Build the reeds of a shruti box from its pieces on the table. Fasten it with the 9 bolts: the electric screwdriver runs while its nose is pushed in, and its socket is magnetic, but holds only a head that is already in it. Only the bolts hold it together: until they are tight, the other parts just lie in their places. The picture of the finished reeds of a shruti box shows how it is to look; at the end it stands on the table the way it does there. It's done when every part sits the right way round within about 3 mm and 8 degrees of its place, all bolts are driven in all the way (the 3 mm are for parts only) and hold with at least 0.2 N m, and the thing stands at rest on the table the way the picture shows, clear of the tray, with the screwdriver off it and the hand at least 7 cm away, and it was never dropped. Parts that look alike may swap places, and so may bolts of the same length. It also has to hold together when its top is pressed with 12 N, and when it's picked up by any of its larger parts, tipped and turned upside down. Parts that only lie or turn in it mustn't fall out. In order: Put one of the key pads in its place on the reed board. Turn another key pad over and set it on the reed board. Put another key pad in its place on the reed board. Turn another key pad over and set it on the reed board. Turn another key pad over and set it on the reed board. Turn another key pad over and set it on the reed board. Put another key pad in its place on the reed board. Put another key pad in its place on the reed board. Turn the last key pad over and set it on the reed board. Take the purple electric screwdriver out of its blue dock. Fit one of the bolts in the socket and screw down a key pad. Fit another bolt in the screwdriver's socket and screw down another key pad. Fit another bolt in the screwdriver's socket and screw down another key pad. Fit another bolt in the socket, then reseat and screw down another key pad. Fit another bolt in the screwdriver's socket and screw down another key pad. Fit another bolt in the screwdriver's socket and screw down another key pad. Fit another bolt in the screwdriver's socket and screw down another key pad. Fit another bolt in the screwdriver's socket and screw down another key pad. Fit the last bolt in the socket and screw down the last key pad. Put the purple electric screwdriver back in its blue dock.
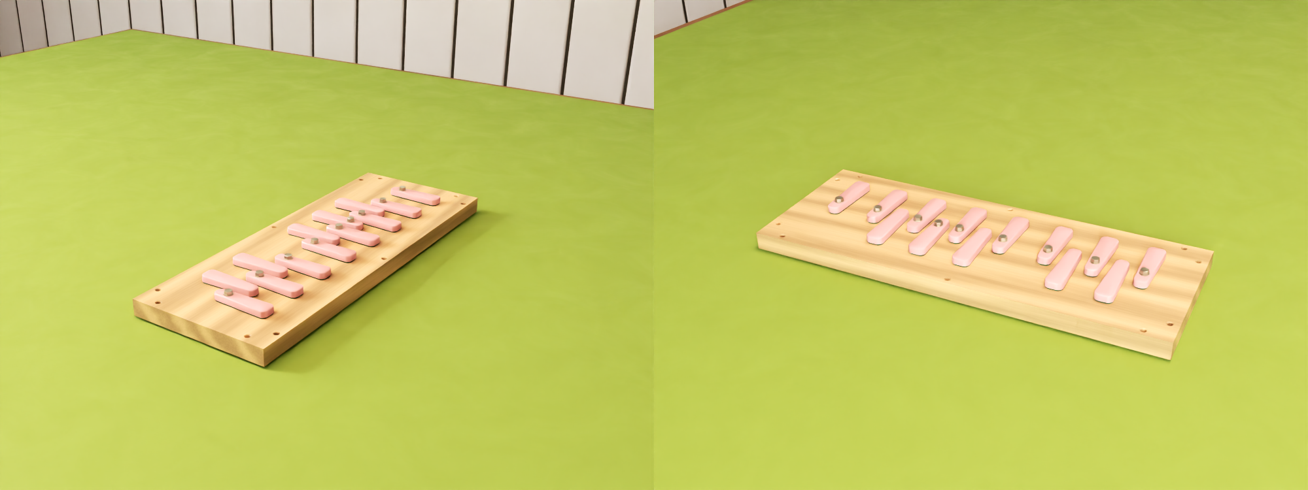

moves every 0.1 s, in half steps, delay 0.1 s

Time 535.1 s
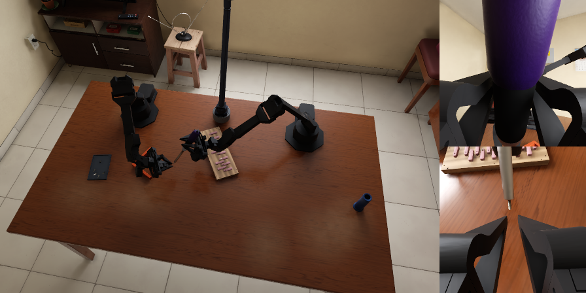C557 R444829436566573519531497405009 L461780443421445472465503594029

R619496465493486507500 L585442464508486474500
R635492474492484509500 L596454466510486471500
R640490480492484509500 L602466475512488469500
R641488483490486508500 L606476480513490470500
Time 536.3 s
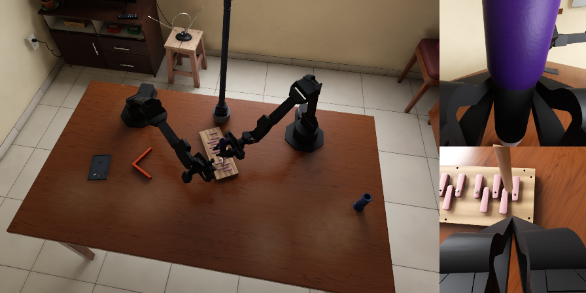C557 R500835437552582523546496411000 L497795437411498455455505589029

R534498504 L509482497
R523492499
R518486495
hold
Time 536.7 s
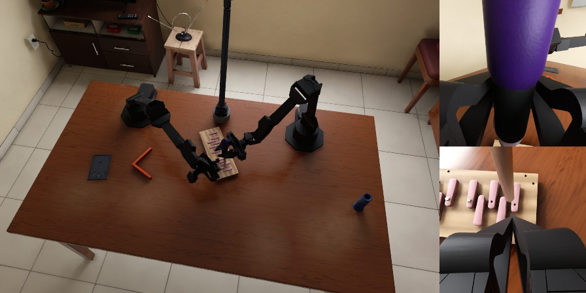C557 R503838438552582523546496411000 L498795437411497455455505589029

L502480494498498506500
hold
hold
hold
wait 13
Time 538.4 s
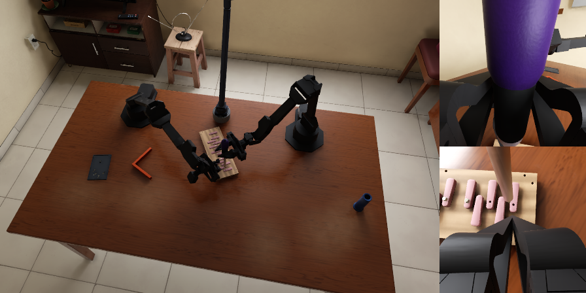C557 R503839437552582523546495411000 L498795437411497455455504589029

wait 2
R512480501 L502482494
R512486501 L503486492
R511494502 L504492491
R508502506 L508494488
R510506507 L507494490
R510504507 L507490490
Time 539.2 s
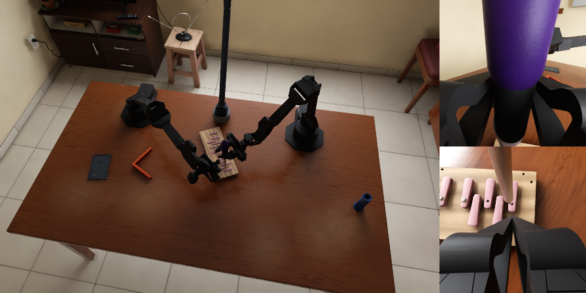C557 R503841437553582522545495411000 L499797436411497455455505589029

R510500507
R510498507
hold
hold
